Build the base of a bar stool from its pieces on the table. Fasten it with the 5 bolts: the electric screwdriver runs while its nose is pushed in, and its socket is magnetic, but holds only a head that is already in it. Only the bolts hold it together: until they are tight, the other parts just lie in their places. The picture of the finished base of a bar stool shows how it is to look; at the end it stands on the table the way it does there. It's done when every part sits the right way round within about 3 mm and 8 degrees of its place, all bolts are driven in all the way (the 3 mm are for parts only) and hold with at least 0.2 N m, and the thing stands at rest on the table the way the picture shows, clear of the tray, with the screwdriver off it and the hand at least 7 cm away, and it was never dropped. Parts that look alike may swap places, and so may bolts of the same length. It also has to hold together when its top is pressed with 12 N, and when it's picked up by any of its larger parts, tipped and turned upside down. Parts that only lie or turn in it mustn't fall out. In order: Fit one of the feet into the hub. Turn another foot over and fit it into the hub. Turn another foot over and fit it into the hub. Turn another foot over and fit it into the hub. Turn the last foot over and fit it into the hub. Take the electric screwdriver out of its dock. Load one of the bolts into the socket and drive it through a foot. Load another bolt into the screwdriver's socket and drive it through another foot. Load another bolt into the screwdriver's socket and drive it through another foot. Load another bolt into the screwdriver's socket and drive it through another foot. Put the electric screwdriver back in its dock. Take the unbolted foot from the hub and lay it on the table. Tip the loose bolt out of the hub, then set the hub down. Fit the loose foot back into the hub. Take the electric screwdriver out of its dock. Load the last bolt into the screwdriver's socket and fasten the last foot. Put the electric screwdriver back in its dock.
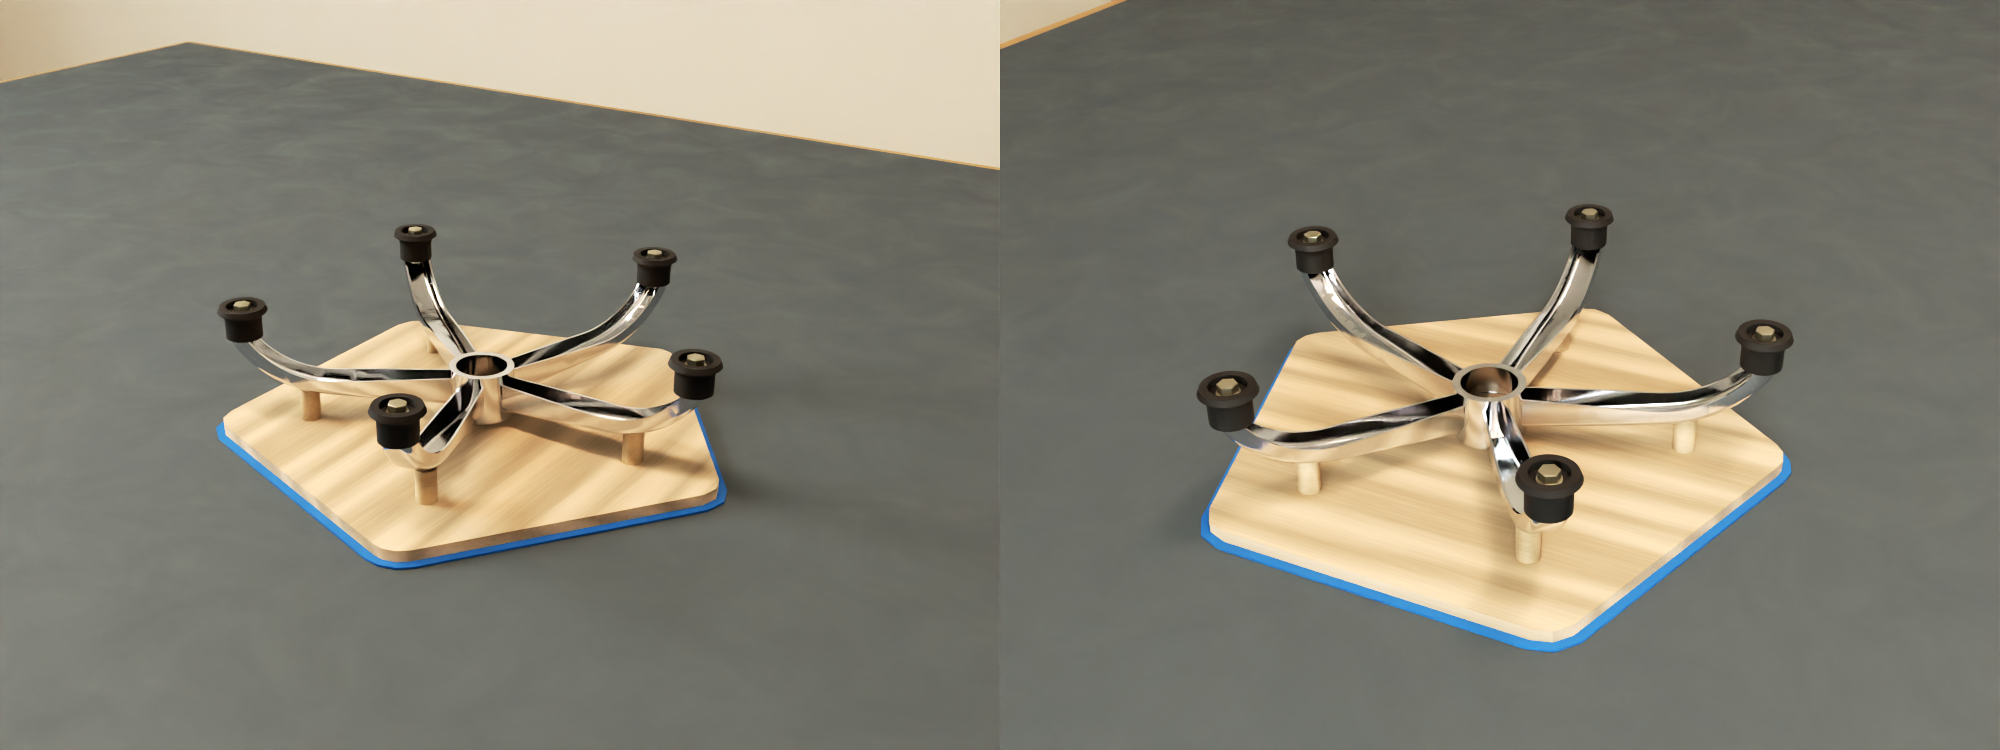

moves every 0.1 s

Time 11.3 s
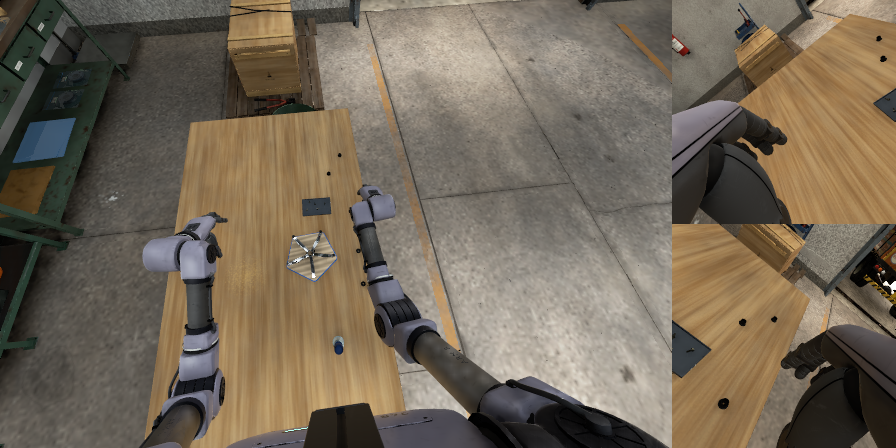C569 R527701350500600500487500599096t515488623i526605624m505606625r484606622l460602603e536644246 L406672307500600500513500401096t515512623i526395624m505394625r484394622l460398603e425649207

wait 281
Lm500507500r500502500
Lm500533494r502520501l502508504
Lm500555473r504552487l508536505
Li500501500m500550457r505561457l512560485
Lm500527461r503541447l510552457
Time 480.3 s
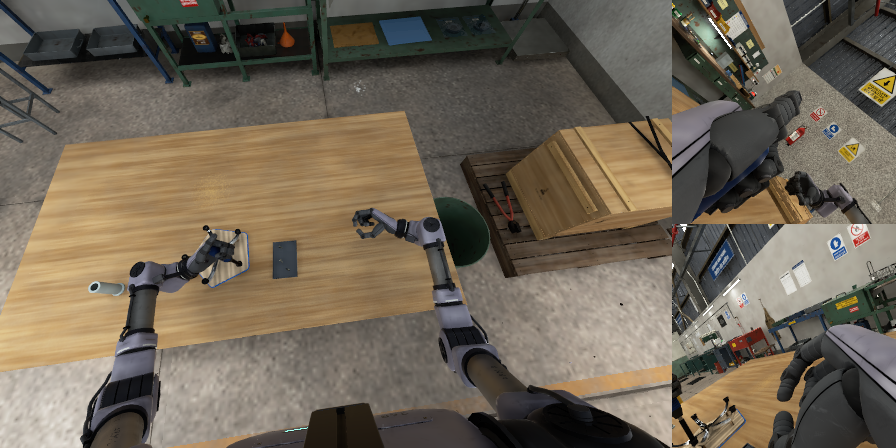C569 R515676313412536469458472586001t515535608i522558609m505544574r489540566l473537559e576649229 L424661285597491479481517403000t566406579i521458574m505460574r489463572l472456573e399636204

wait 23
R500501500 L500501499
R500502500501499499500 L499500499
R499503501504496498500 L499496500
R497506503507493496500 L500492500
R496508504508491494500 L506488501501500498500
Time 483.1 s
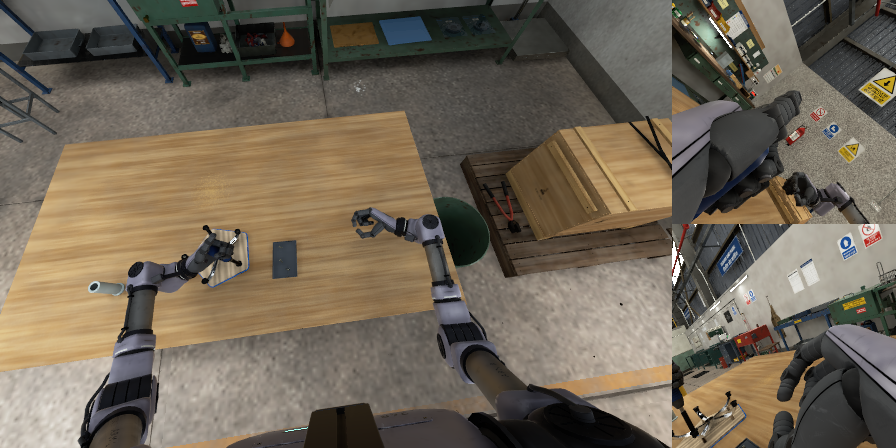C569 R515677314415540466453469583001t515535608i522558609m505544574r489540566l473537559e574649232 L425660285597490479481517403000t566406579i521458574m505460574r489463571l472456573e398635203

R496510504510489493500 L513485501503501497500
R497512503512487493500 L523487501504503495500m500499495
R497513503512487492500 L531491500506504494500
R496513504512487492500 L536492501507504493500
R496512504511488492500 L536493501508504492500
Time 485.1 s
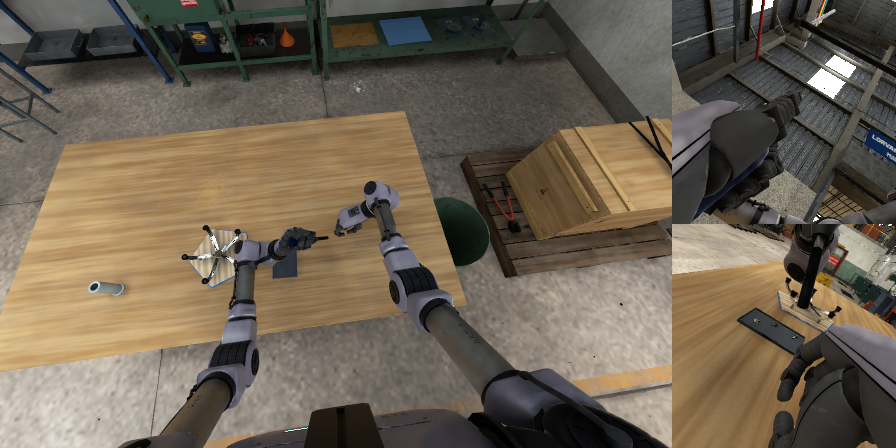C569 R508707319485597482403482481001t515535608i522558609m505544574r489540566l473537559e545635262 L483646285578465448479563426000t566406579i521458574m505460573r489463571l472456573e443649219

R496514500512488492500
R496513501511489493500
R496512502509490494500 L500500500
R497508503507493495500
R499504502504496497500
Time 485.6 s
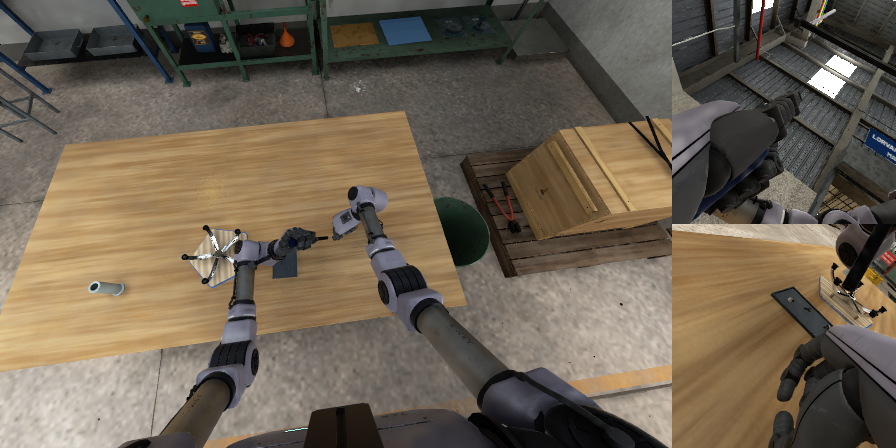C569 R507713320499600498408498461001t515535608i522558609m505544574r489540566l473537559e538634262 L483646285578465449479563425000t566406579i521458574m505460573r489463571l472456573e443649219

R500502501502498498500
hold
hold
L500500500501500500500
hold
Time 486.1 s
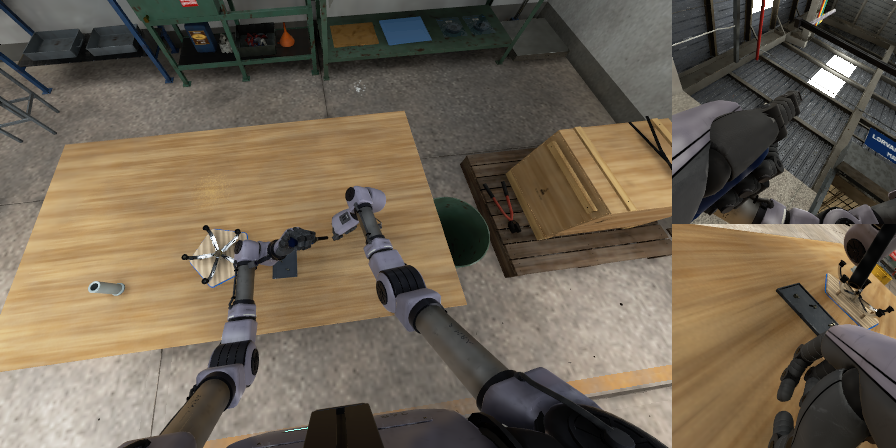C569 R507714321500600500408500460001t515535608i522558609m505544574r489540566l473537559e537633262 L482646285578465449479563425000t566406579i521458574m505460573r489463571l472456573e443649219

L500499500
hold
hold
hold
B496506508
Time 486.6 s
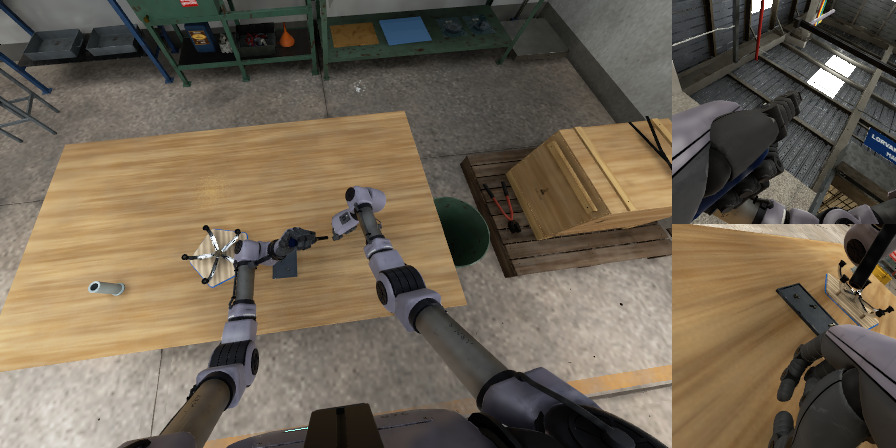C569 R507714321500600500409500460001t515535608i522558609m505544574r489540566l473537559e537633262 L482646285578465449480564426000t566406579i521458574m505460573r489463571l472456573e443649219

B487517523
B477530540
R494502495 B469539554
B466543559
B465543560
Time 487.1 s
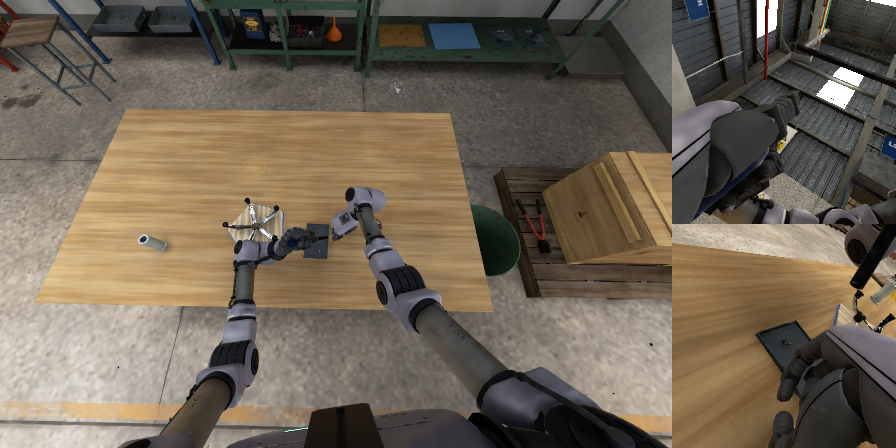C569 R504714319500600500409500458001t515535608i522558609m505544574r489540566l473537559e539634262 L480646283579465450480564425000t566406579i521458574m505460573r489463571l472456573e444649220

B470538552
B477529540
B487517524
Lm500499495
hold
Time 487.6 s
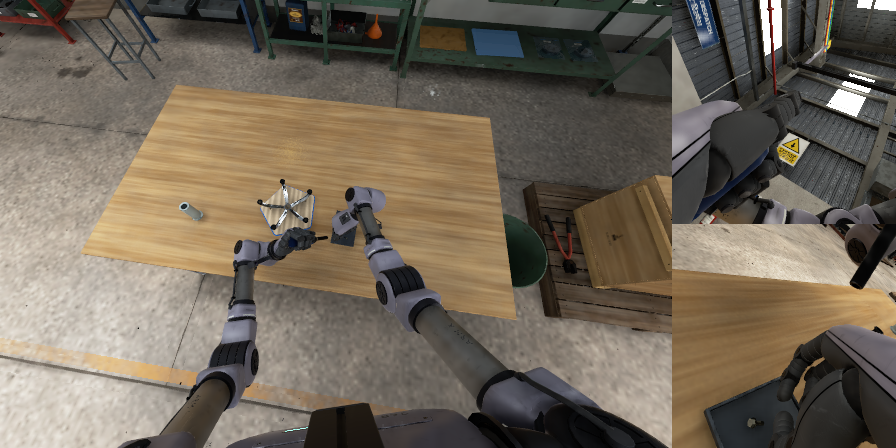C569 R509714319501600500408501461001t515535608i522558609m505544574r489540566l473537559e538633259 L484646284578465447478564426000t566406579i521458574m505460573r489463571l472456573e443649219

hold
hold
hold
hold
hold
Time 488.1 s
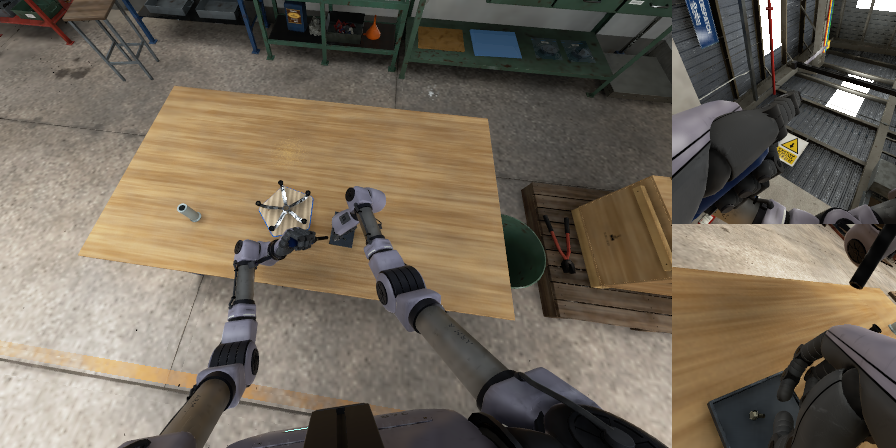C569 R511710321500600500408500461001t515535608i522558609m505544574r489540566l473537559e540630261 L486643286577465447478564426000t566406579i521458574m505460573r489463571l472456573e445646220

hold
hold
hold
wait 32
R500502500
R500504499500499500500
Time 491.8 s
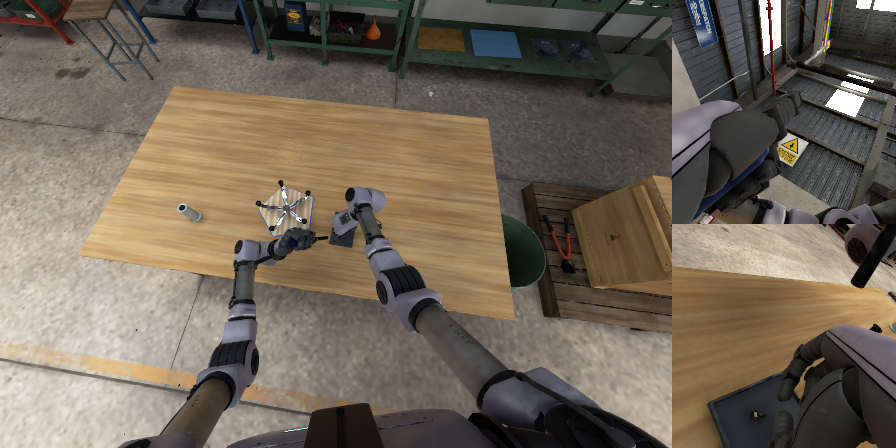C569 R510711321500600500408500461001t515535608i522558609m505544574r489540566l473537559e540630261 L486643286577465447478564426000t566406579i521458574m505460573r489463571l472456573e445646220

R501505499
R501505500500499500500
R500505499500499500500
R500504499
R500504499500499500500
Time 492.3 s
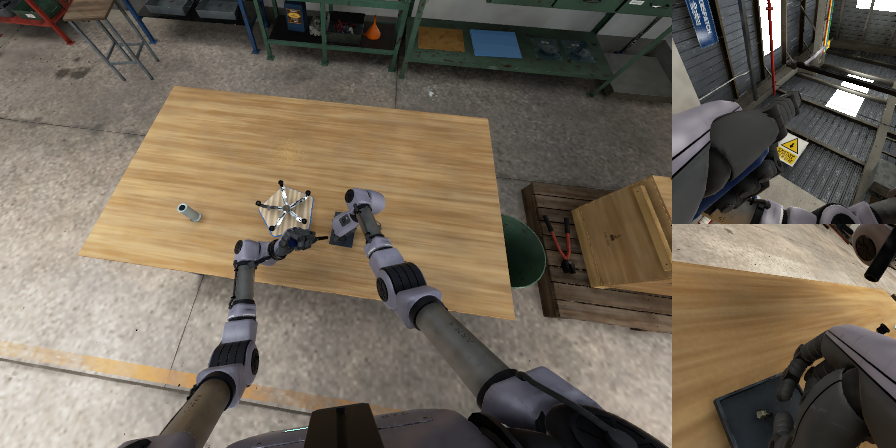C569 R511713320500600500409500459001t515535608i522558609m505544574r489540566l473537559e540629263 L486643286577465447478564426000t566406579i521458574m505460573r489463571l472456573e445646220

R500505499
R500505500501499500500
R500505500500499500500
R500505499500499500500
R500505500
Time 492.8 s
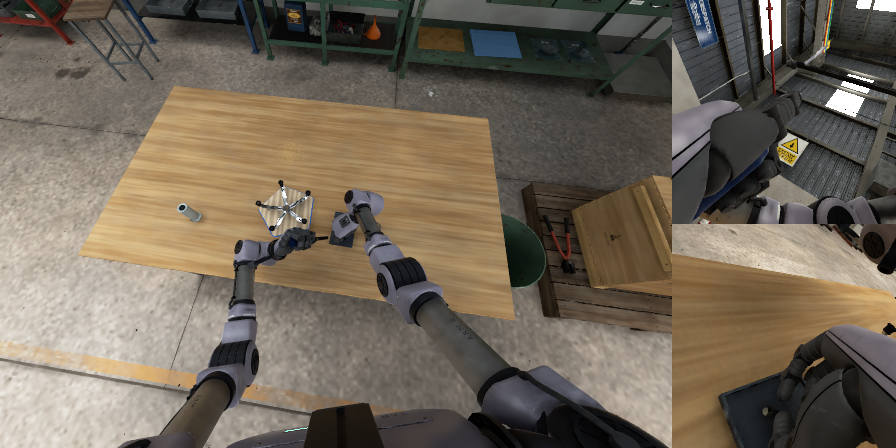C569 R511716320500600500409500458001t515535608i522558609m505544574r489540566l473537559e540627265 L486643286577465447478564426000t566406579i521458574m505460573r489463571l472456573e445646220

R501506499
R501505500
R501504500
R500504501
R500504500
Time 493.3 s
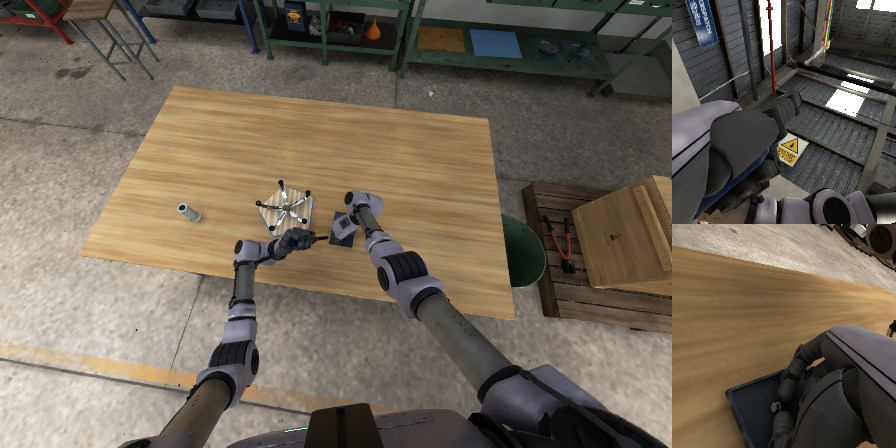C569 R511719319500600500409500458001t515535608i522558609m505544574r489540566l473537559e540624268 L486643286577465447478564426000t566406579i521458574m505460573r489463571l472456573e445646220

hold
R500500500
Rt500499501i500501501
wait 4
Rt500501500i500499500
Rt500505500i500495500
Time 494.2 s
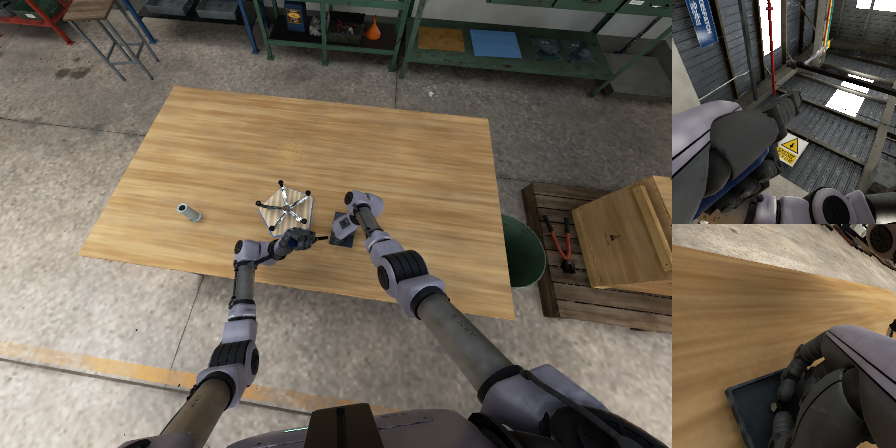C569 R511719319500600500409500458001t516535608i522558610m505544574r489540566l473537559e540624269 L486643286577465447478564426000t566406579i521458574m505460573r489463571l472456573e445646220

hold
Ri500495500
Rt500503500i500495500
Rt500503500i500500501
Rt500500499i500499499
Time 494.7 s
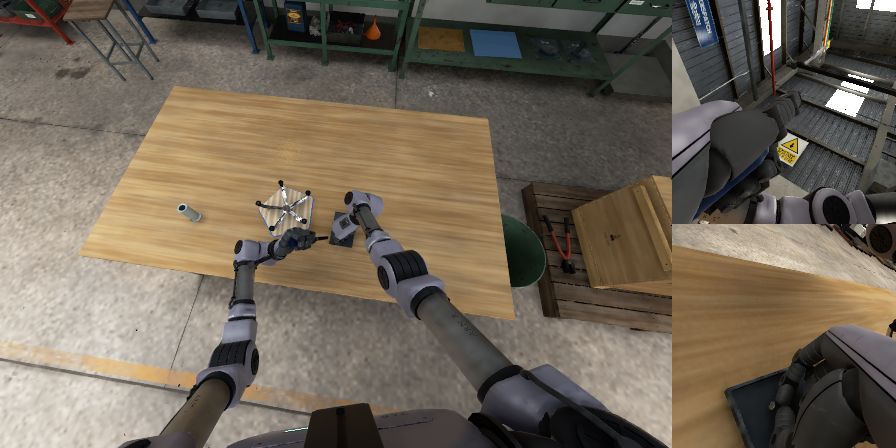C569 R511718319500600500409500458000t515540609i521552610m505544574r489540566l473537559e540624269 L486643286577465447478564426000t566406579i521458574m505460573r489463571l472456573e445646220

Rt501503498i500497497m500500498r500500498l500501498
Ri500495497m500500497r500500497l500500497
Rt501505498i499494497m500500497
Rt501503499i500496498m500500497r500500497l500500498
Rm500500497r500500497l500500498
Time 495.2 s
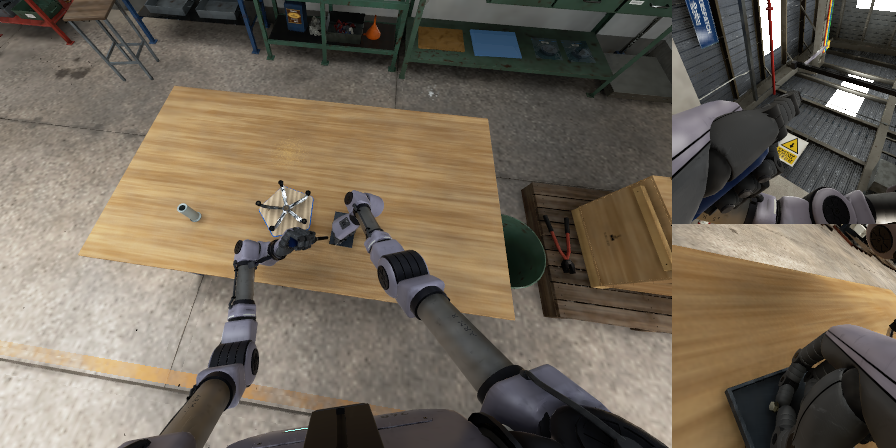C569 R511719319500600500409500458000t515540608i521552609m505544570r489540563l473537556e540624269 L486643286577465447478564426000t566406579i521458574m505460573r489463571l472456573e445646220

Rm500500497l500501498
Rr500501498
Rl500501499
hold
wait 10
R500499500 L502500500
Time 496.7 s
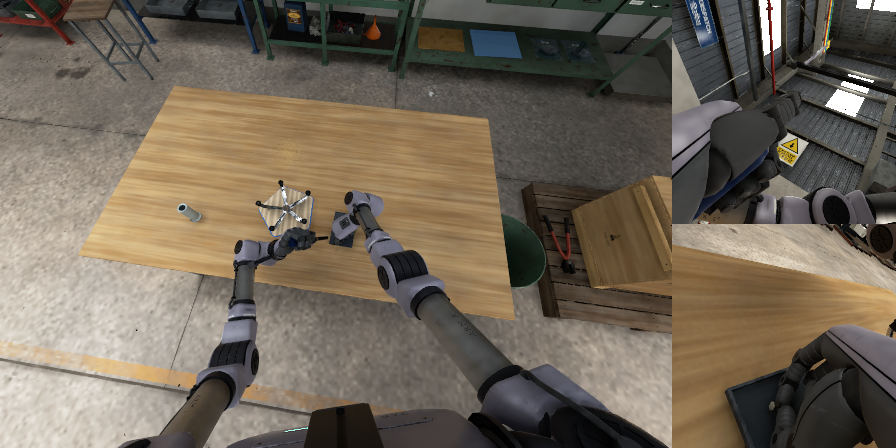C569 R511719319500600500409500458000t515540608i521552609m505544567r488541560l473539554e540624269 L486643286577465447478564426000t566406579i521458574m505460573r489463571l472456573e445646220

R500498500 L505500500
R500496500 L511499501
R500493500i500496497 L519497502
R500490500499501501500 L527497503
R500489500498502501500 L533499503501499501500
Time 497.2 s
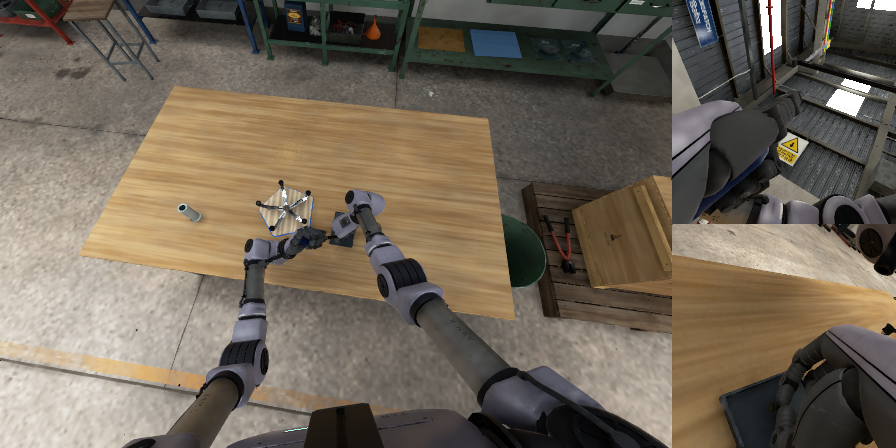C569 R511715319500600499409499459000t515540608i521552609m505544567r488541560l473539554e540627265 L495642286577465447478564426000t566406579i521458574m505460573r489463571l472456573e450646221

R502489500497505502500 L532500503
R502490500495509504500 L527499502
R503493500492512506500 L520499502
R503495501491514507500 L512499501
R504495501491515507500 L505499501
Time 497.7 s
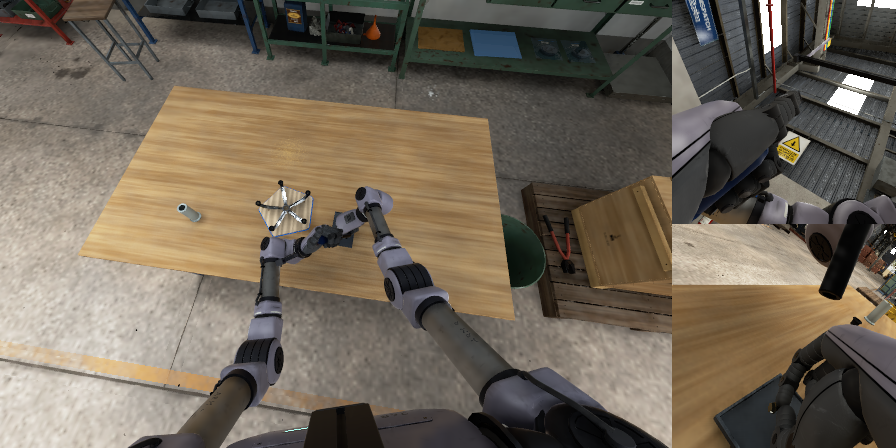C569 R512711319490599489403487478000t515540608i521552609m505544567r488541560l473539554e545630263 L506642287578466448479564426000t566406579i521458574m505460573r489463571l472456573e459645222

R504495500491515508500
R505496500491515508500
R505495501491515507500
R505496500491515507500 L500499500
R504496500491515507500
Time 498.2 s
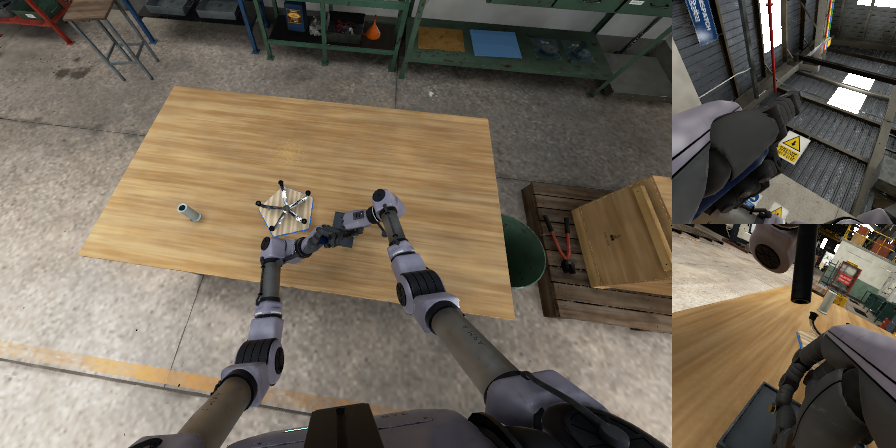C569 R513708319472594478404474508000t515540608i521552609m505544567r488541560l473539554e553634260 L506642287578466448479564426000t566406579i521458574m505460573r489463571l472456573e459645222

R505496500491515507500
R505495500491515508500 L500499500501500500500
R506495500491515508500
R505496499491515507500
R505496499491515507500
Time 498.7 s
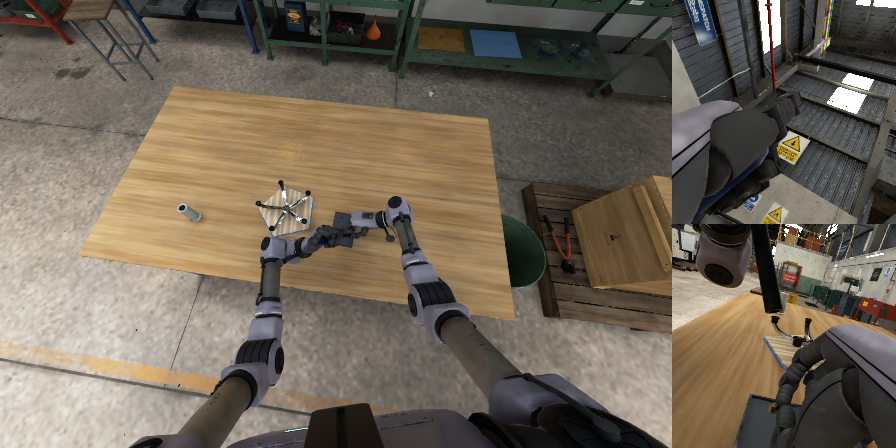C569 R515705318454585473414466538000t515540608i521552609m505544567r488541560l473539554e560638254 L506642287578466448479564426000t566406579i521458574m505460573r489463571l472456573e459645222

R504496498491515508500
R505496499491515508500
R504496499491515507500
R504496499491515507500
R504496499491515507500
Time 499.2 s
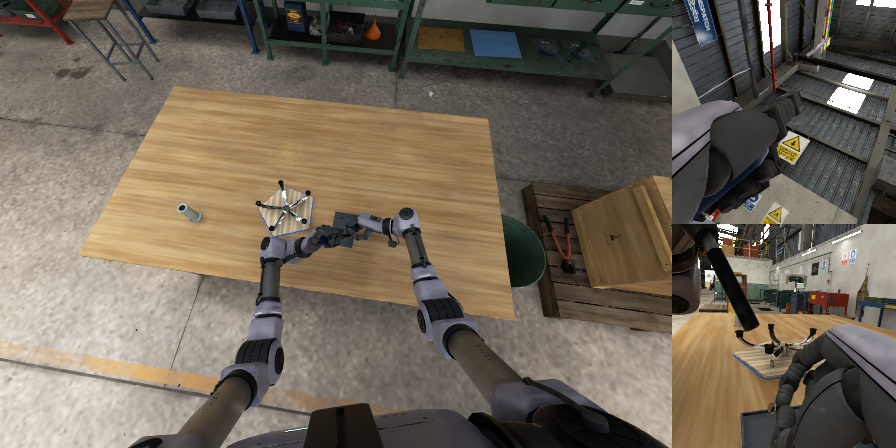C569 R517702318436573475434464566000t515540608i521552609m505544567r488541560l473539554e566642244 L506642287578466448479564426000t566406579i521458574m505460573r489463571l472456573e459645222

R504496499491515507500 L501500500
R504495499491515507500
R505496498491515507500
R506496498491515508500
R505496498491515508500
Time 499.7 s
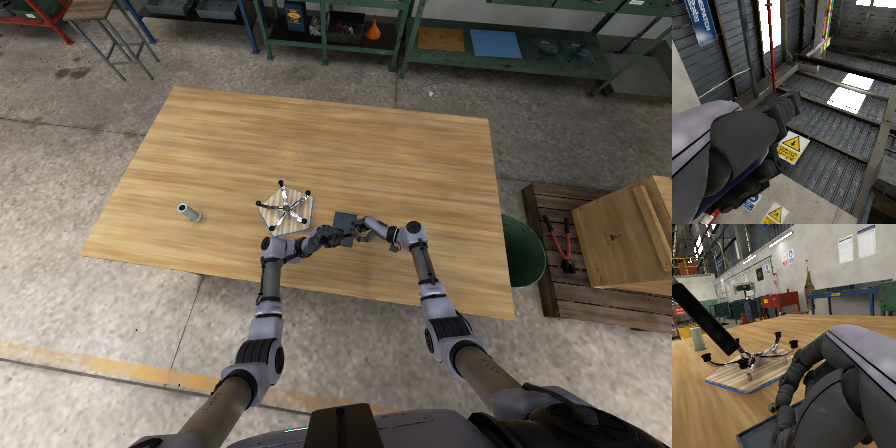C569 R519700317422560483459470586000t515540608i521552609m505544567r488541560l473539554e570646234 L506642287578466448479564426000t566406579i521458574m505460573r489463571l472456573e459645222

R504496499491515507500
R504496499491516507500
R504496498491515507500
R504496497491515507500
R503495498491515507500
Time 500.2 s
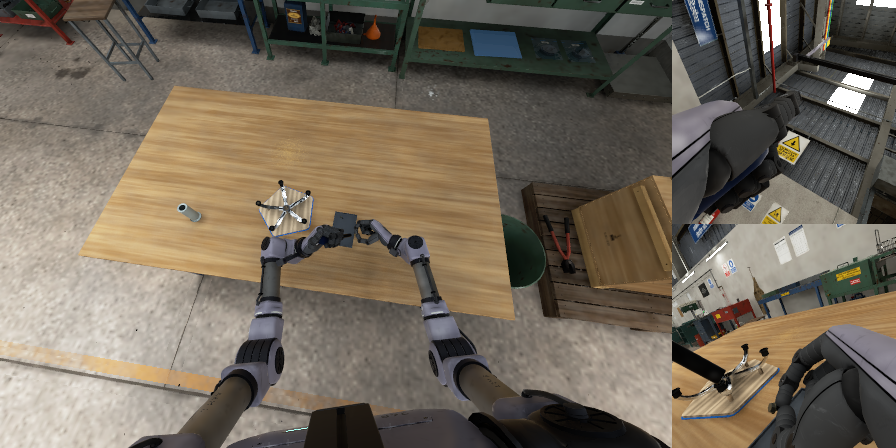C569 R521697317412548497488482598000t515540608i521552609m505544567r488541560l473539554e572648222 L506642287578466448479564426000t566406579i521458574m505460573r489463571l472456573e459645222

R503495498491515507500
R502496498491515507500
R502496497492514507500
R500494496493513506500
R498491495494510504500
